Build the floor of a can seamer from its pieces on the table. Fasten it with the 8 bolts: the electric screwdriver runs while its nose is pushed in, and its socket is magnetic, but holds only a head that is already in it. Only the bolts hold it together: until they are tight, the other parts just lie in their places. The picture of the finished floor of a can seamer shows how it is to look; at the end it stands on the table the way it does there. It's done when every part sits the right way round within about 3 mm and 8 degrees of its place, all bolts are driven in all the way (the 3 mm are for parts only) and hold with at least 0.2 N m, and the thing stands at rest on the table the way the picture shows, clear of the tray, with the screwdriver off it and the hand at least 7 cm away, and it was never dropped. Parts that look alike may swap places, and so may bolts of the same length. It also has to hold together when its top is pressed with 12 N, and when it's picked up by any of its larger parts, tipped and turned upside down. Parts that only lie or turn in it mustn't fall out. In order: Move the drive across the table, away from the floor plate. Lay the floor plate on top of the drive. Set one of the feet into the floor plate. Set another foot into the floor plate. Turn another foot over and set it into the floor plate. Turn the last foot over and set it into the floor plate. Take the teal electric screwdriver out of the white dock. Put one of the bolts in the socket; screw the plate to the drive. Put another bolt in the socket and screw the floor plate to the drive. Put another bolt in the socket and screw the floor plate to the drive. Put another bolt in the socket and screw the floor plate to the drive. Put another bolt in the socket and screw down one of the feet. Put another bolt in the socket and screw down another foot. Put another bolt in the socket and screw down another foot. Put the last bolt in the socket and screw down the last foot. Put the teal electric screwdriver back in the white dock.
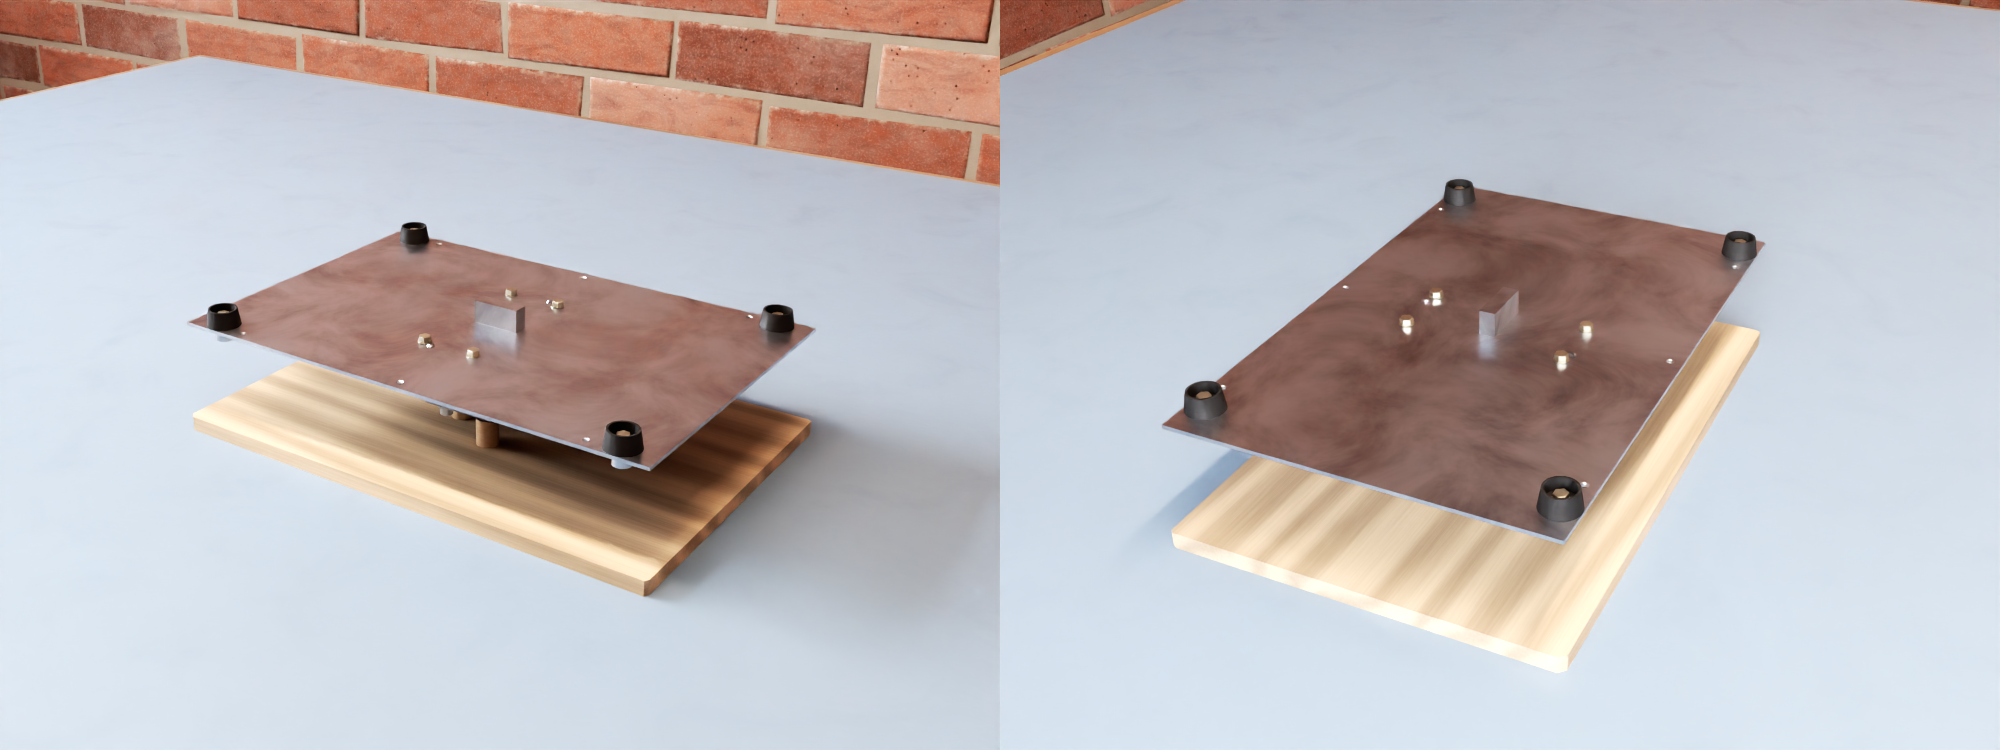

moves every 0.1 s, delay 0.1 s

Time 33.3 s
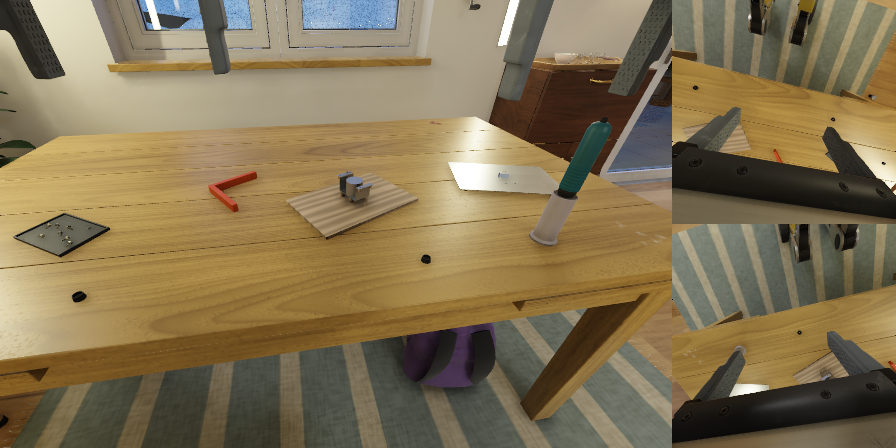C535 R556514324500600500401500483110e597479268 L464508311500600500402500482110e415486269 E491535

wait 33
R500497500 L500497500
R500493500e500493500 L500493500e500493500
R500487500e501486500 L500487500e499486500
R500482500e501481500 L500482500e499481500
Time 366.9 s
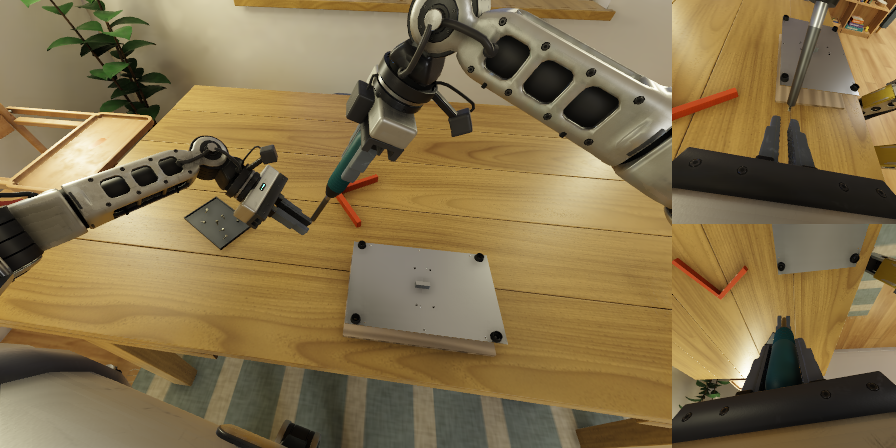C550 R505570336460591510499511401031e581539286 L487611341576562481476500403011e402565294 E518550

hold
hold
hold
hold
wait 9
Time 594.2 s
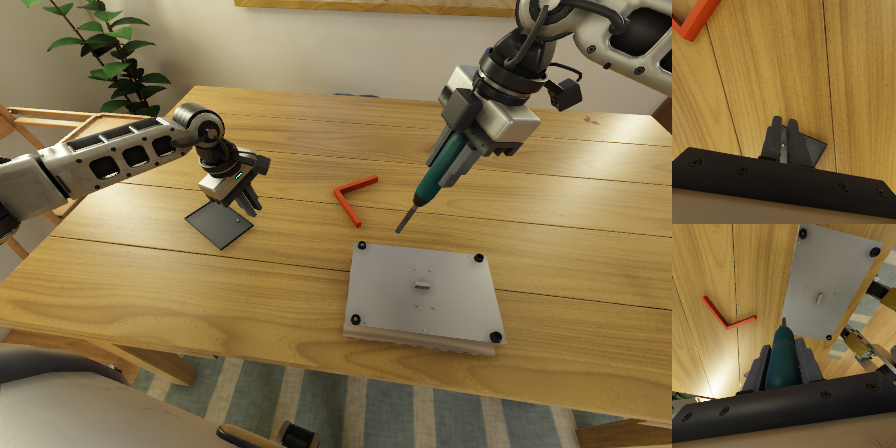C550 R544570333480598505534512407031e601527276 L451619360511599509445514418009e400555299 E518550

R547499496500487491500 L461514524511514523500
R547501498499487491500 L468517521510514523500
R547504498499487492500 L481518514507511519500
R542507496499488492500 L492516507505507513500
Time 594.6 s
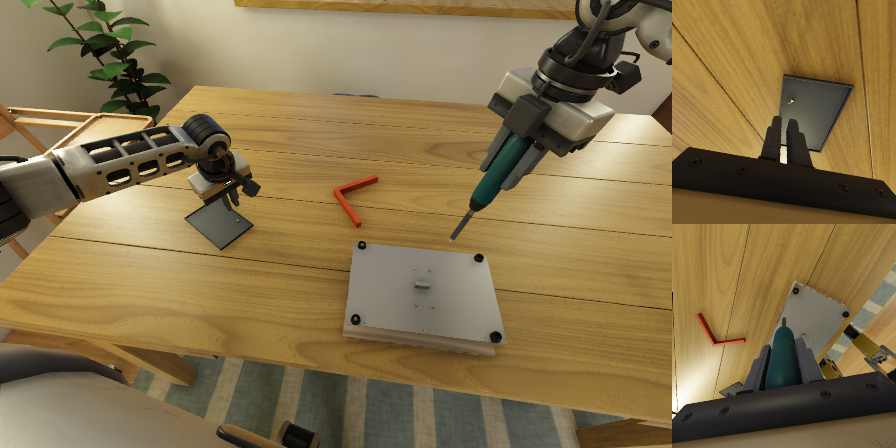C550 R564571331492600501553505415031e607526270 L437625368482596523427503432009e403556300 E518550

R526512496499490493500 L498509502503504507500
R511514498499493495500
R503509500 L500501500
R500503500500499499500
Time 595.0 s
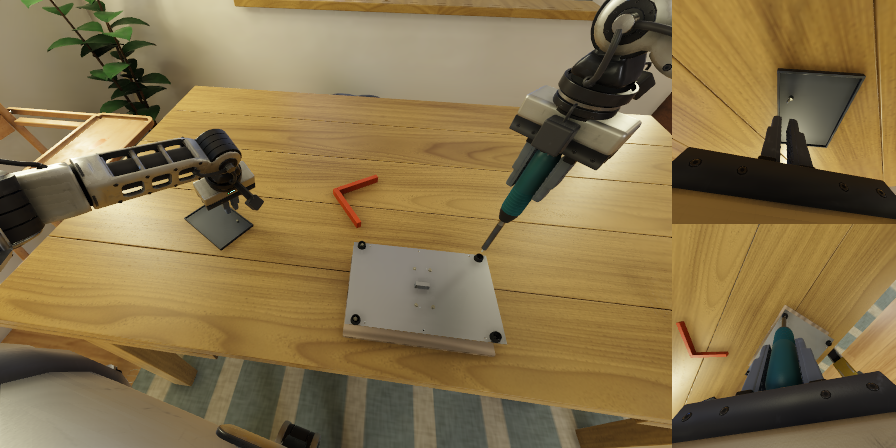C550 R572576331500600500562500422031e609527269 L437628369477594526424500435009e404558301 E518550

hold
hold
hold
hold
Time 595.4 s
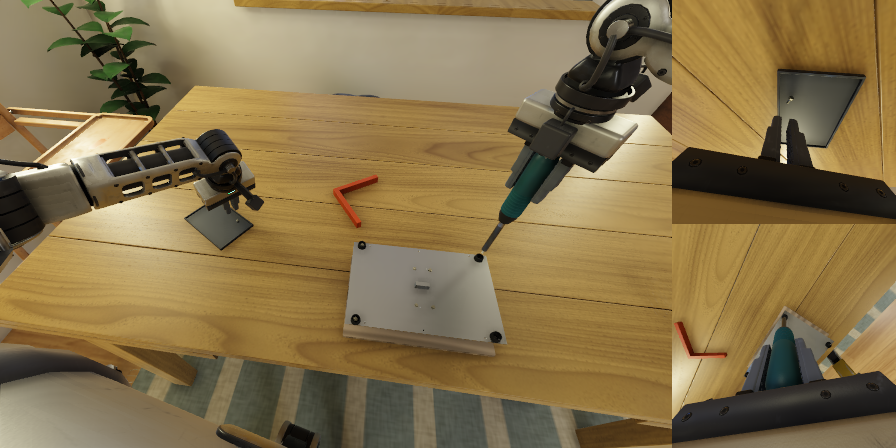C550 R572576331500600500562500422031e609527269 L437628369478594526424500434009e404558301 E518550

hold
hold
hold
hold
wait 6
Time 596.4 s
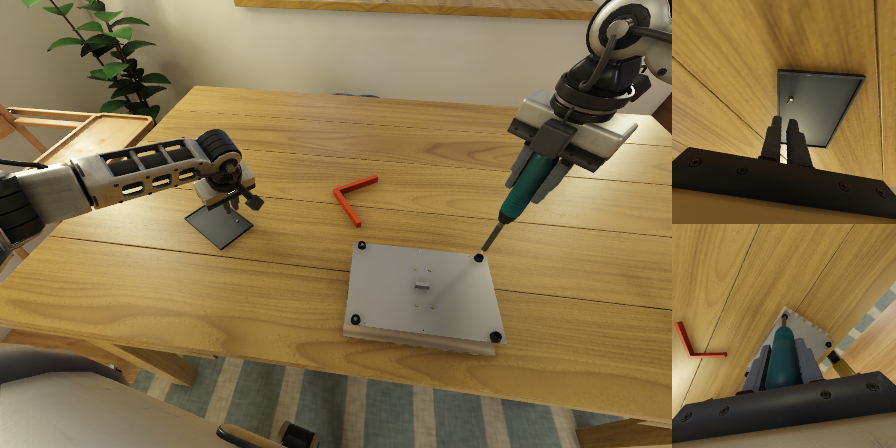C550 R572576331500600500562500422031e609527269 L437628369478594526424500434009e404558301 E518550

hold
hold
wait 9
L500500499
R500501499 L503504495500501500500
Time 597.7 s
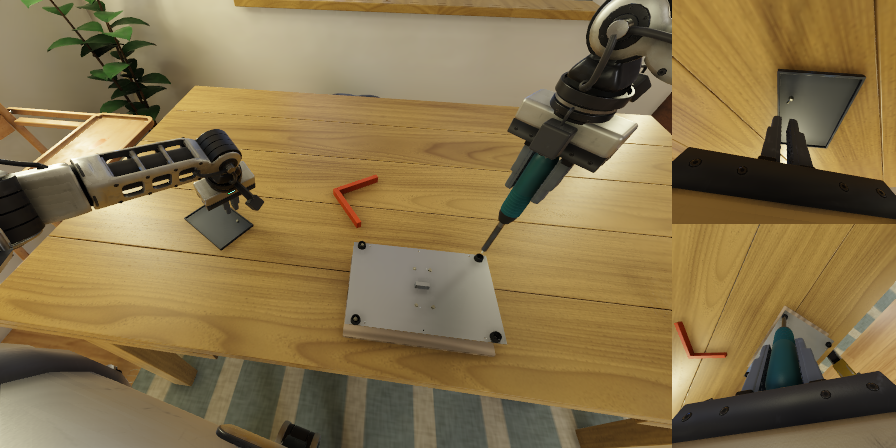C550 R572576331500600500562500422031e609527269 L437628369478594526424500434009e404558301 E518550

R499503498 L505509492499503500500
R499504498 L504511494
R499504499 L502510497500501500500
R500504500 L501509499
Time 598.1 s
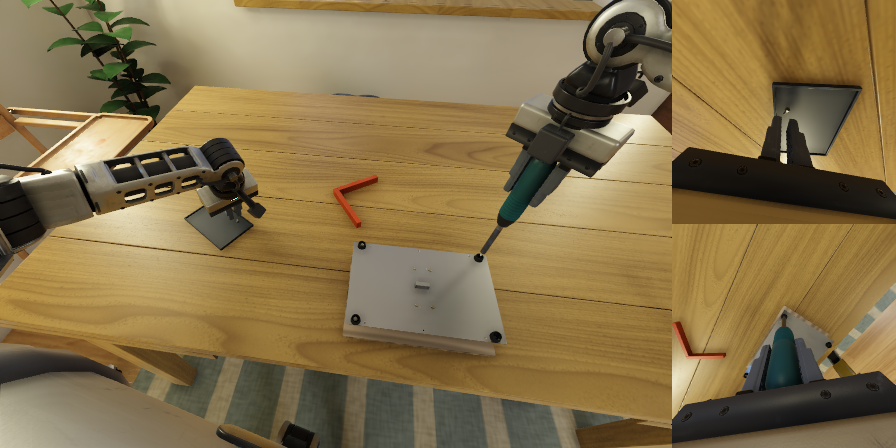C550 R571578330500600500562500422031e609528269 L438632366478594526423500437009e405559300 E518550

R500503500 L500507500
hold
L500503500500500500503
L500503500500500500503
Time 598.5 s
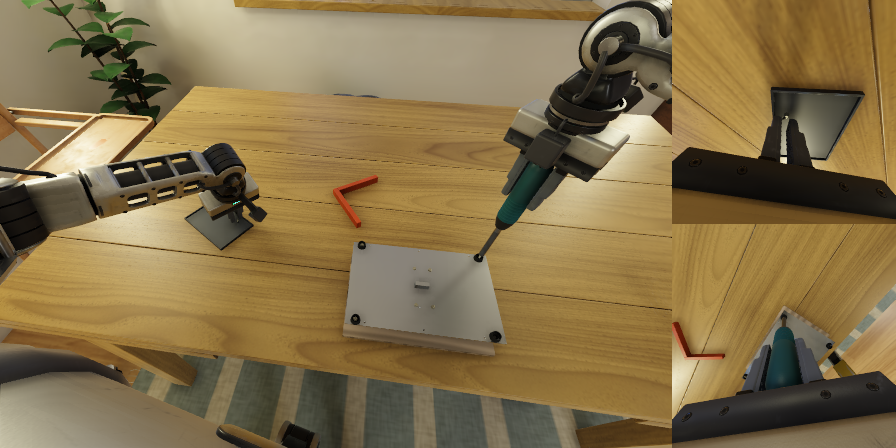C550 R571579330500600500562500422031e609529269 L438633366478594526423500436011e405560300 E518550

L501503501500500500496
hold
L499503500499500500495
hold
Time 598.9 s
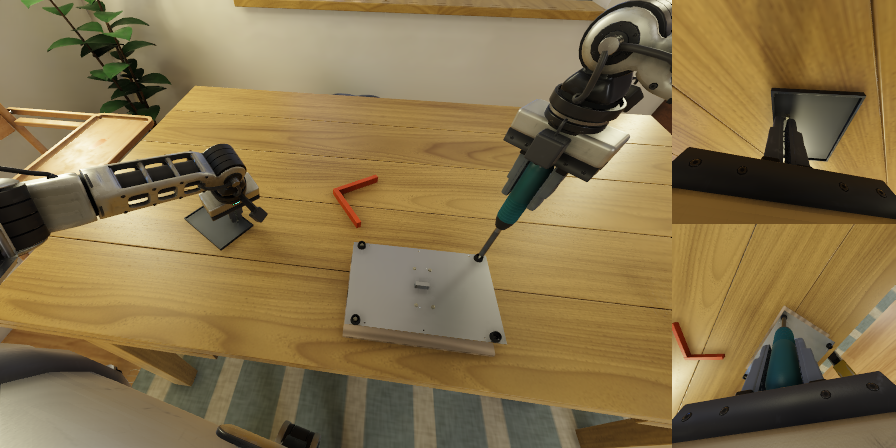C550 R571579330500600500562500422031e609529269 L439633367478594526423500436001e405560300 E518550

hold
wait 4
Re499507500
hold
hold
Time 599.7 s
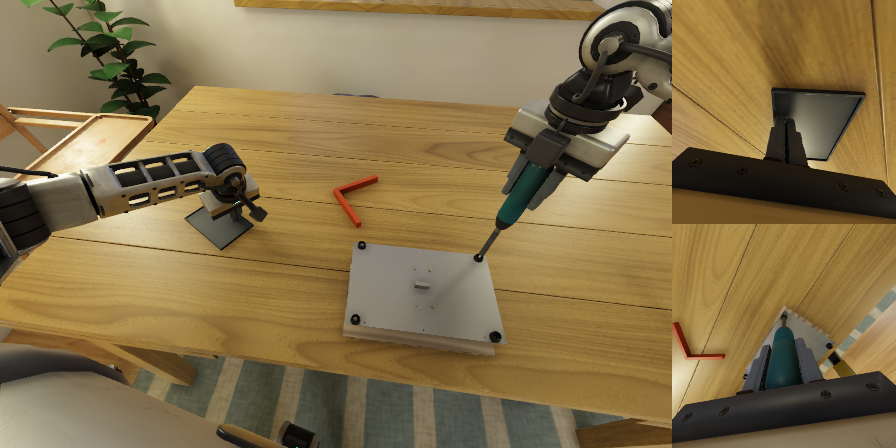C550 R571580330500600500562500422031e609532269 L439635367478594526423500436001e406560300 E518550

hold
hold
hold
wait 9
R499501501
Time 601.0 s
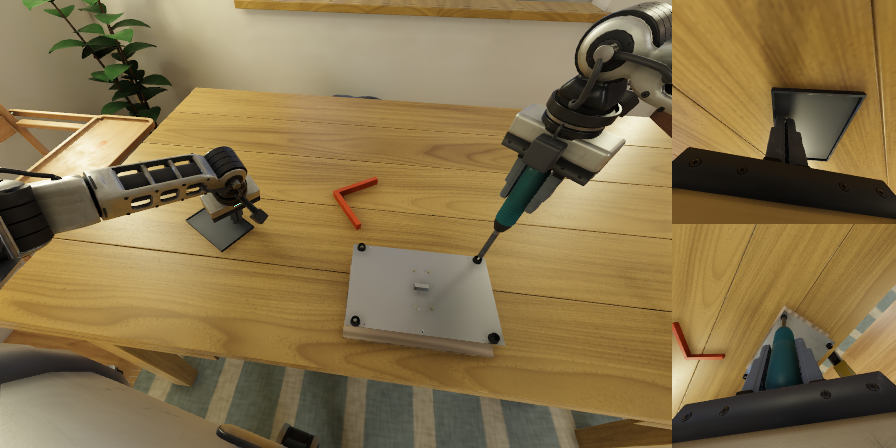C550 R571581330500600500562500422031e609532269 L439635367478594526423500436001e406560301 E518550

R499502501
R499502500
R500501500
R500501500
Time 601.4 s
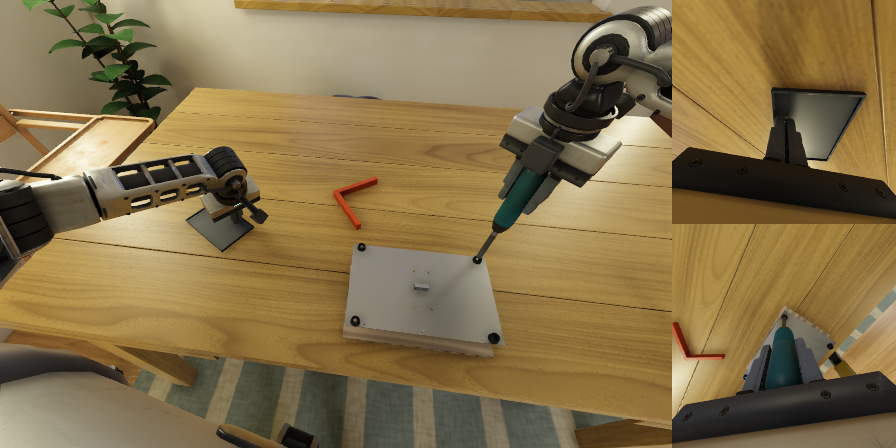C550 R571582330500600500562500422031e609533269 L439635367478594526423500436001e406560301 E518550

hold
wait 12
R500500500
hold
R501501500
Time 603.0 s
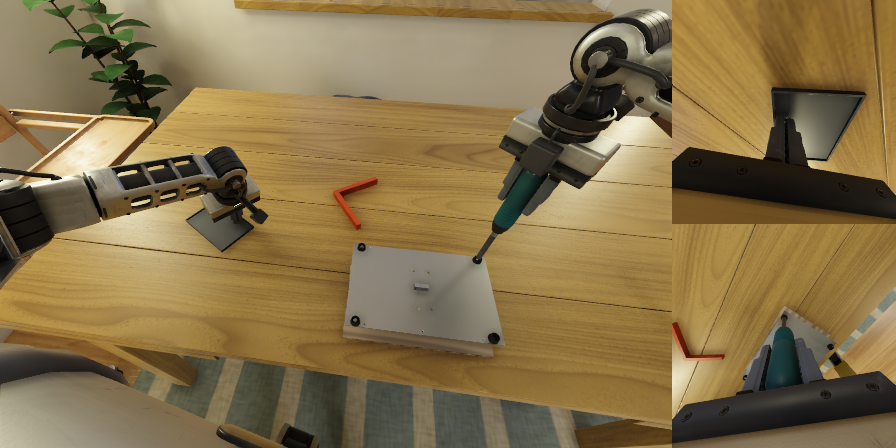C550 R571582330500600500562500422031e609533269 L439635367478594526423500436001e406560301 E518550

hold
R500501500
hold
R499501500
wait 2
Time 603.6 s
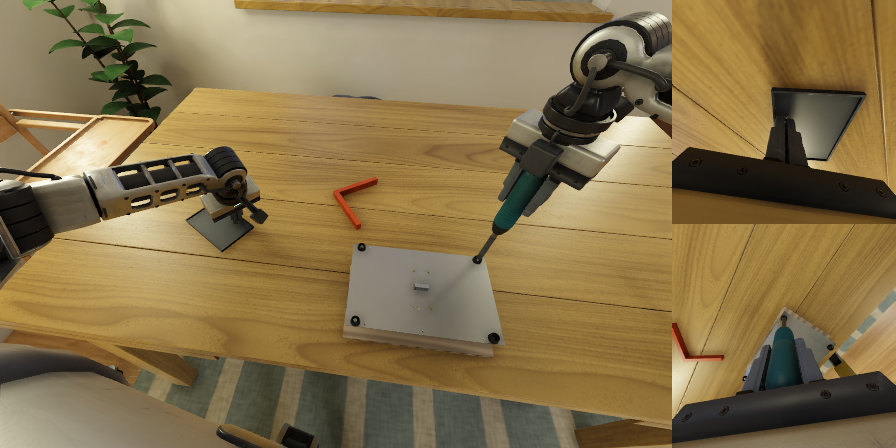C550 R571583330500600500562500422031e609533269 L439635367478594526423500436001e406560301 E518550

hold
hold
Re500507500
hold
hold
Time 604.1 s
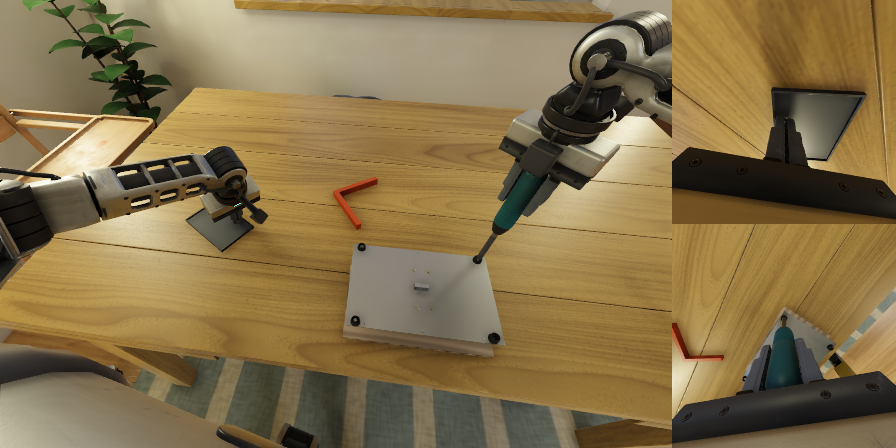C550 R571581330500600500562500422031e609533269 L439633367478594526423500436001e405560301 E518550

R500501500
hold
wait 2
R499501501
R499501502
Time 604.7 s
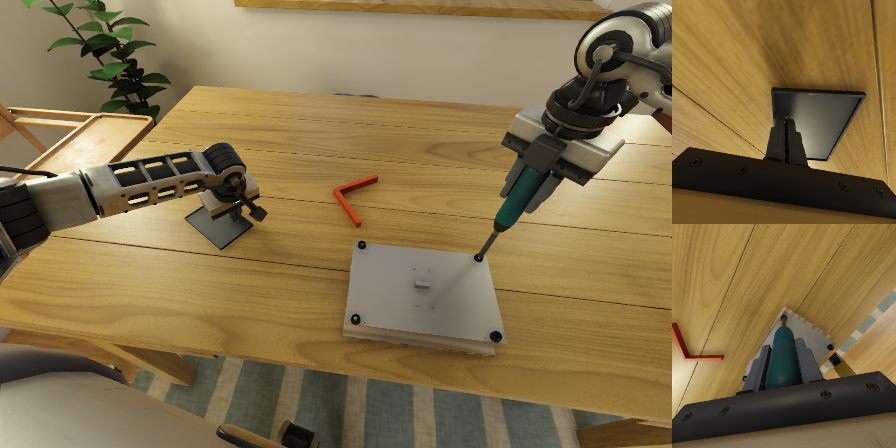C550 R571581330500600500562500422031e609533269 L439633367478594526423500436001e405560301 E518550

R498501502
R498501502
R499500501
R501501500
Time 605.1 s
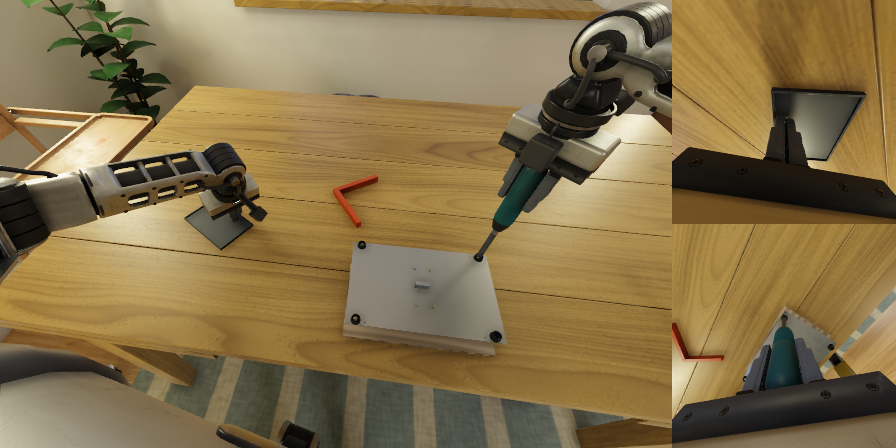C550 R571581331501600499562499422031e608533270 L439633367478594526423500436001e405560301 E518550

hold
hold
R500501500
hold
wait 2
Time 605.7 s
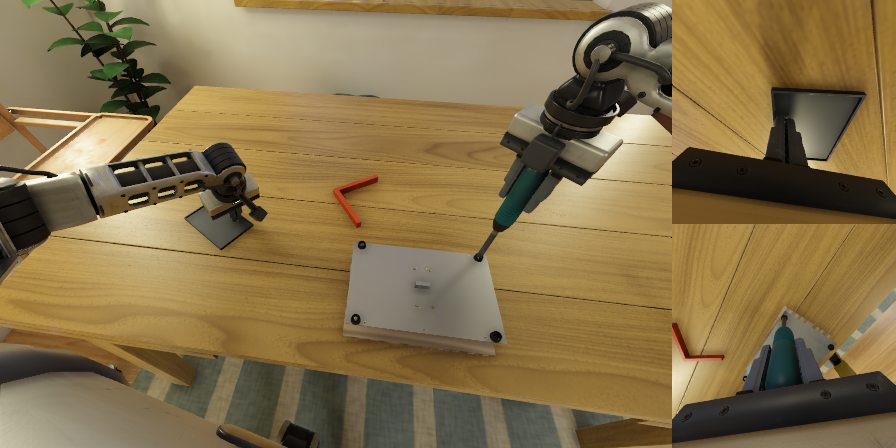C550 R571581330500600500562500422031e609533269 L439633367478594526423500436001e405560301 E518550

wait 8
R500502500
R500503500
hold
R500503500
R500504500
hold
hold
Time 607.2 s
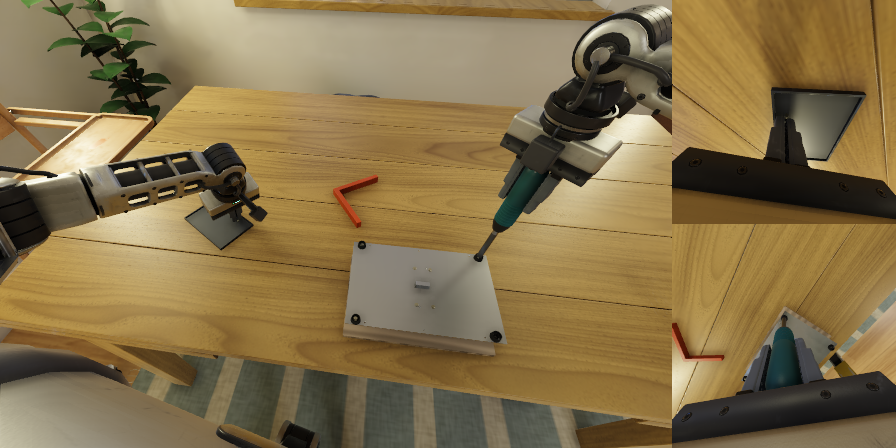C550 R571581330500600500562500422031e609533269 L439633367478594526423500436001e405560301 E518550

hold
hold
hold
R500504501
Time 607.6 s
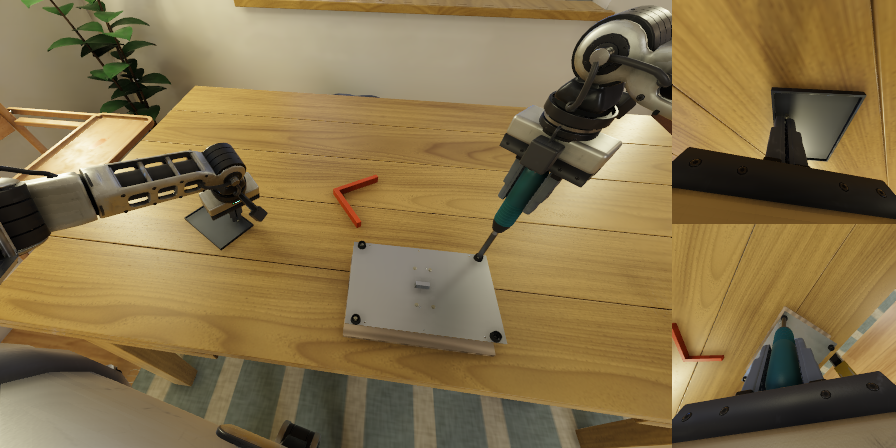C550 R571581330500600500562500422031e609533269 L439633367478594526423500436001e405560301 E518550

hold
hold
hold
R500504500
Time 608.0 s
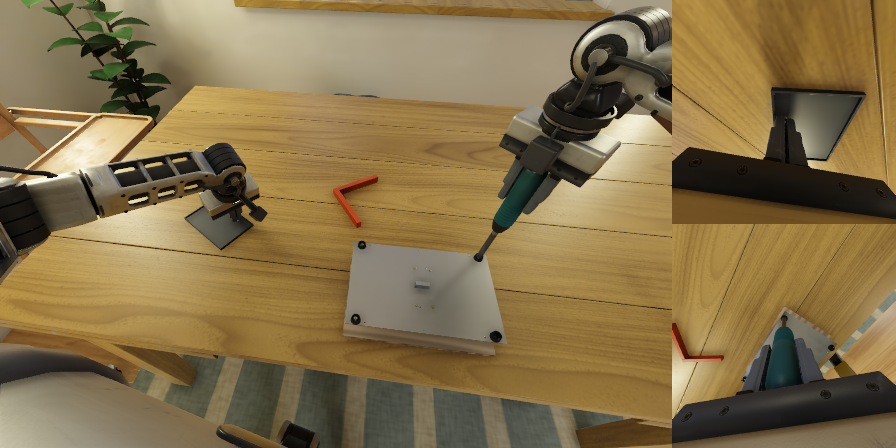C550 R571582330500600500562500422031e608533269 L439633367478594526423500436001e405560301 E518550

hold
hold
hold
hold
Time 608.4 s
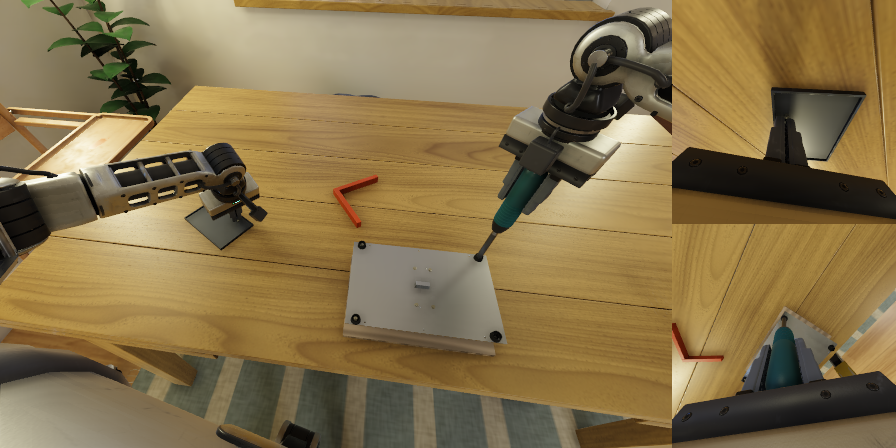C550 R571582330500600500562500422031e609534269 L439633367478594526423500436001e405560301 E518550

R500504500
hold
hold
R500504500
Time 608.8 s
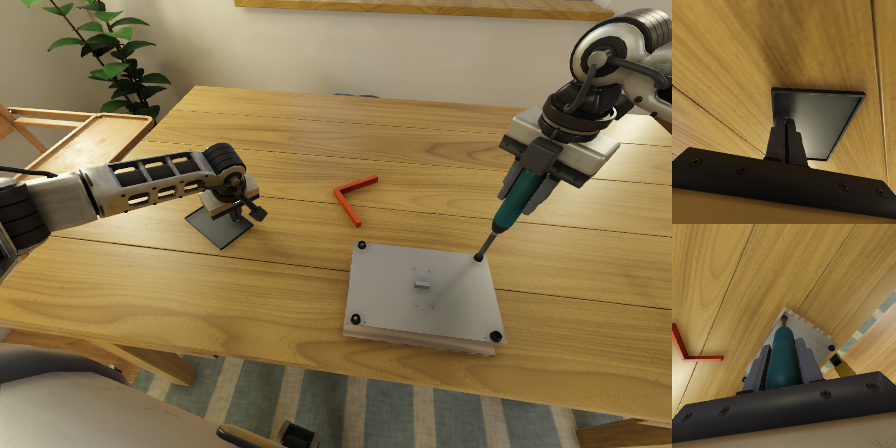C550 R571582330500600500562500422031e609534269 L439633367478594526423500436001e405560301 E518550

hold
hold
R500504500
hold
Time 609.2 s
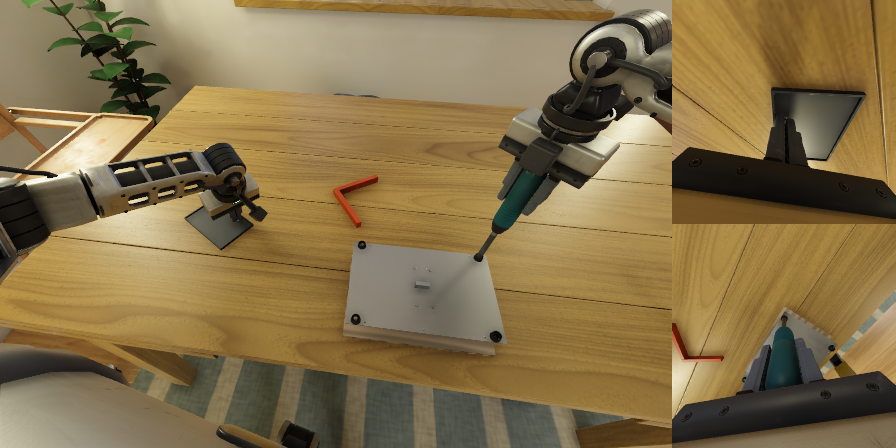C550 R571582330500600500562500422031e609534269 L439633367478594526423500436001e405560301 E518550

hold
R500504500
hold
hold
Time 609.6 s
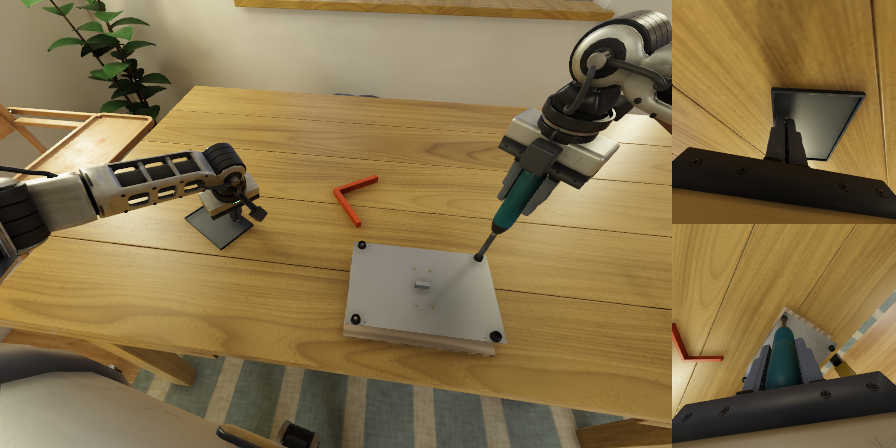C550 R571582330500600500562500422031e609534269 L439633367478594526423500436001e405560301 E518550

R500504500
hold
R500505500
hold
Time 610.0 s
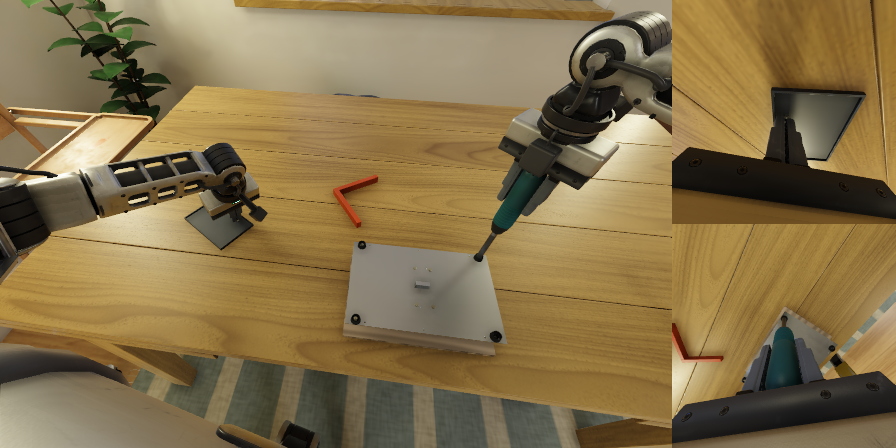C550 R571582330500600500562500422031e609534269 L439633367478594526423500436001e405560301 E518550

hold
hold
hold
hold
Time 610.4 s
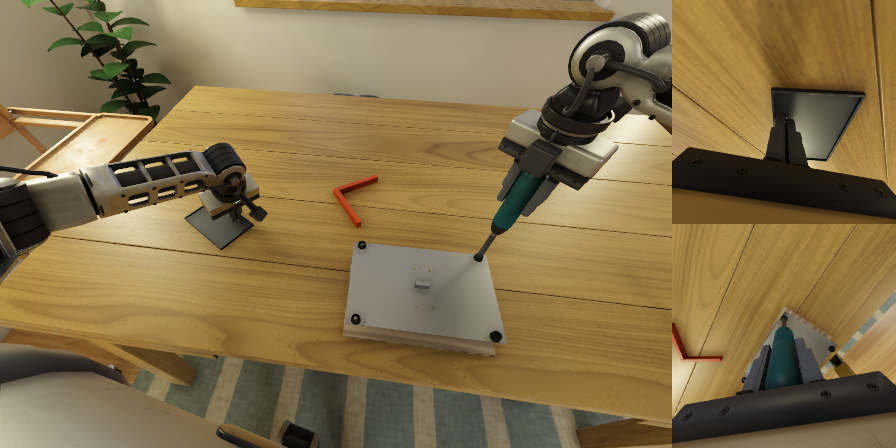C550 R571583330500600500562500422031e609534269 L439633367478594526423500436001e405560301 E518550

hold
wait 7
Re497519500
hold
hold
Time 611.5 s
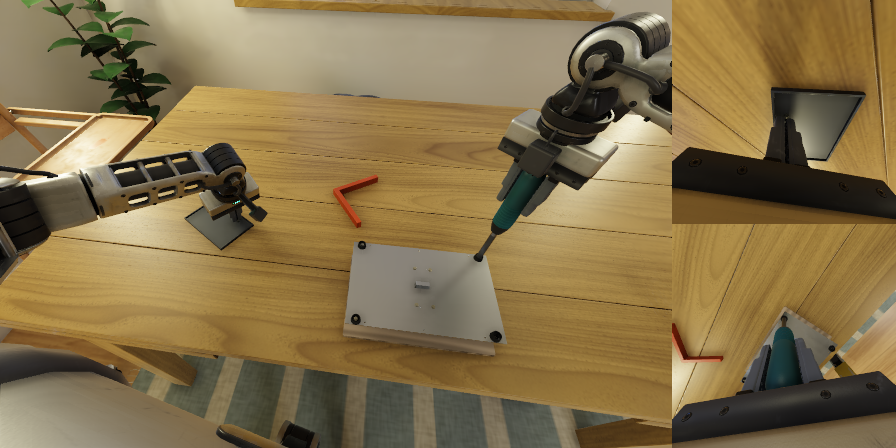C550 R571583330500600500562500422031e608538269 L439633367478594526423500436001e405560301 E518550

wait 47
L500502500
hold
hold
hold
hold
hold
hold
hold
hold
hold
hold
hold
hold
hold
hold
hold
hold
hold
hold
hold
hold
hold
hold
hold
hold
hold
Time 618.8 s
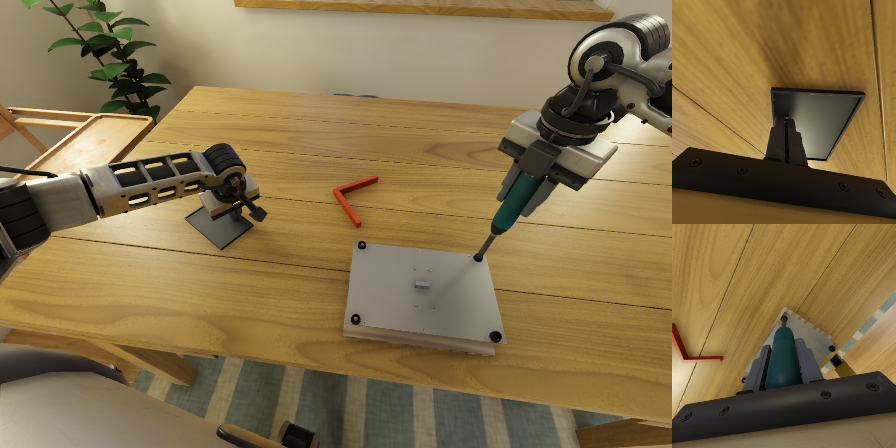C550 R571583330500600500562500422031e608538269 L439633367478594526423500436001e405560301 E518550

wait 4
R500503501 L500500500
R500498500 L500493499
R500492500 L503484498500499498500
R500486500500499501500 L513477492497494490500
R498478499501497502500 L525475483493488481500
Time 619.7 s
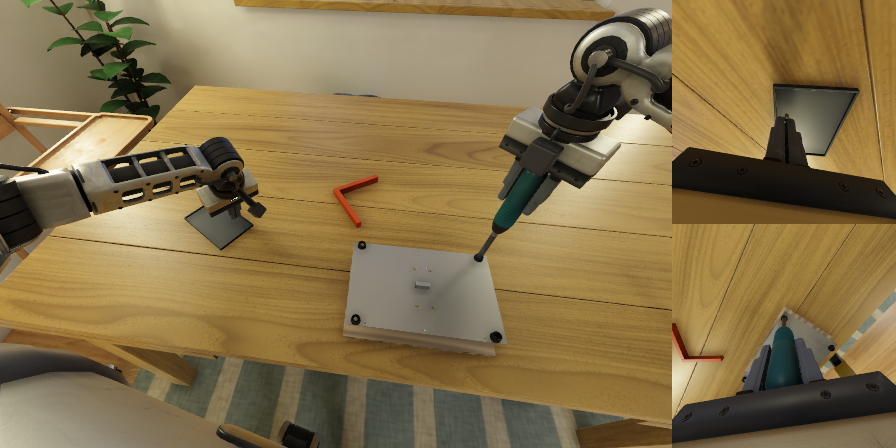C550 R571580330499600500563500422031e608537269 L441627365483596524425504434001e403557300 E518550

R488475499502494505500 L534476477489484475500
R475475501502491507500 L538478474486481472500
R461481504503489508500 L539479474483480471500
R449490506503489508500 L539479475481480472500
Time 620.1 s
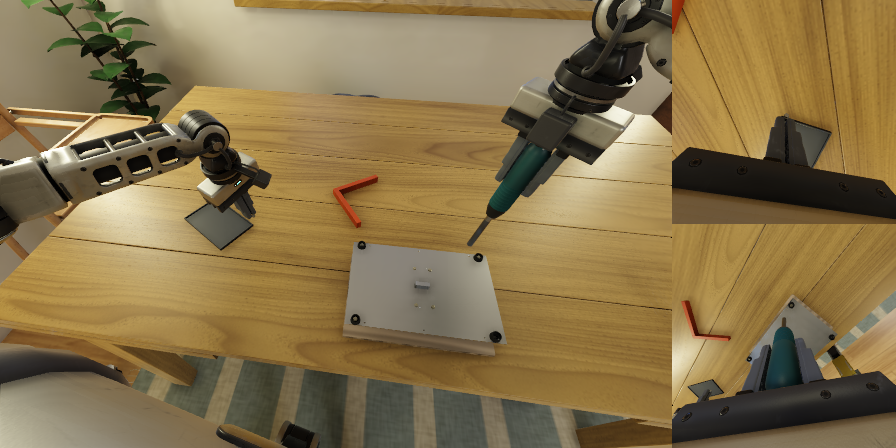C550 R561571331490599502571509431031e606535272 L457617355518598506450514415001e399556297 E518550

R445496505504489508500 L540481475478481473500
R445497505504490508500 L540483475478483476500
R446497504504490508500 L541489479485489485500
R448496502505489508500 L540497484493496494500
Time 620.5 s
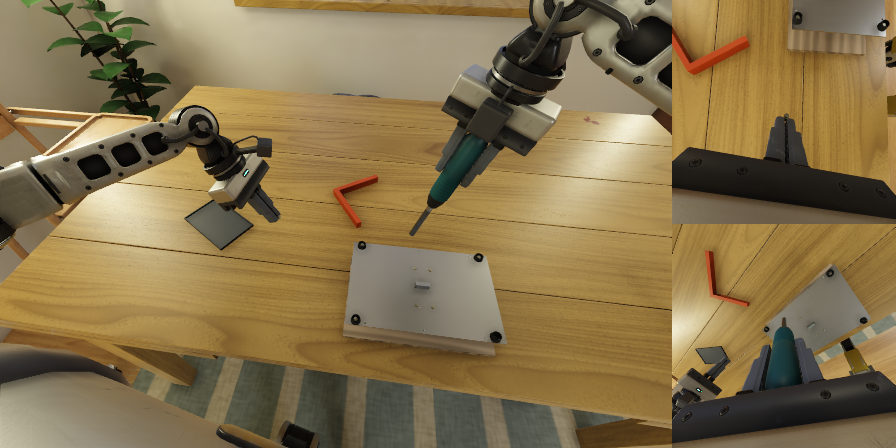C550 R537569333478597505580521443031e596536279 L474610345550586488475501403001e400558296 E518550

R450495502506489508500 L533502490
R451494505505490508500 L524503494
R449496505505491507500 L512502497
R453499504506491507500 L504501499
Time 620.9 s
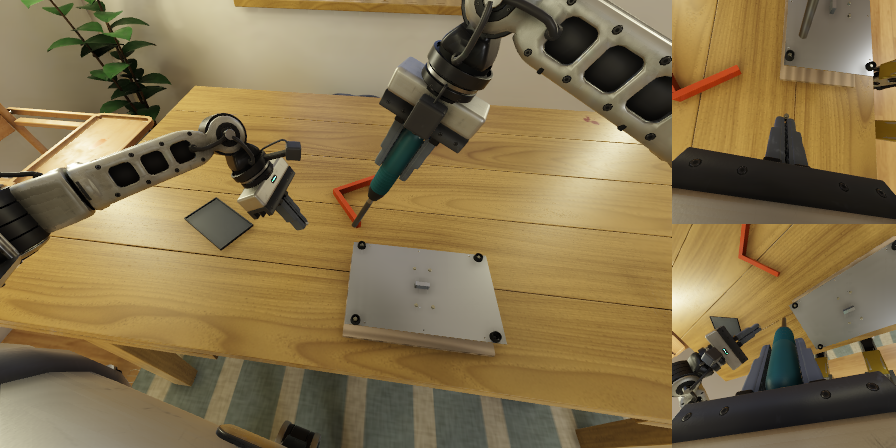C550 R515568334466594508584534458031e586538284 L485611342551585487475500403001e405562299 E518550

R465505503505493505500
R480510504503495504500
R492508503
hold
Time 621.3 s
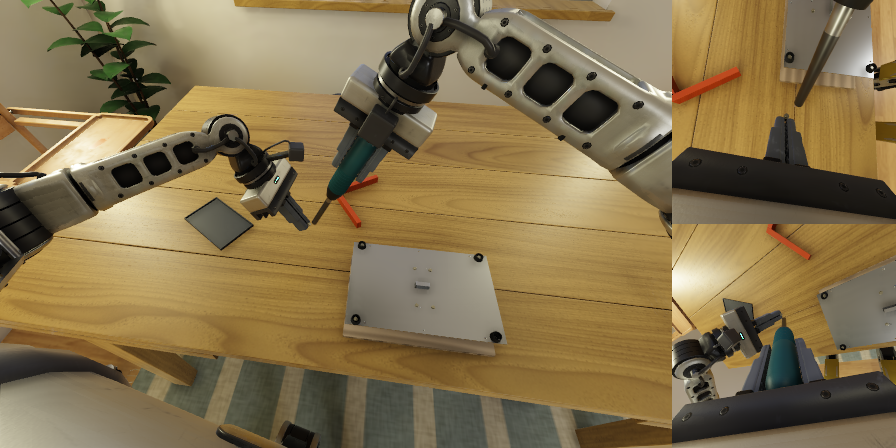C550 R505571335460591510585541467031e580541286 L485611342551585487475500403001e405562299 E518550

hold
R500499500
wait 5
R501500498501500501500
hold
